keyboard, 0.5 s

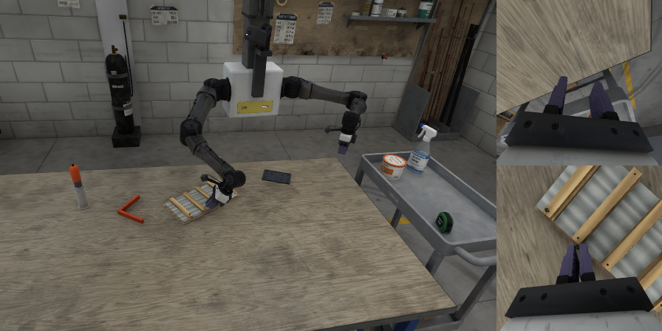R -106 914 1093, -57 82 1, -6 -6 100, 6. L 547 801 1448, 0 100 0, 45 0 89, 39. Base. Camera 969, 4 54 84, 100 -6 0

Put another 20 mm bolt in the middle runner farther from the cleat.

R> a15 f6 w1 e1 x1
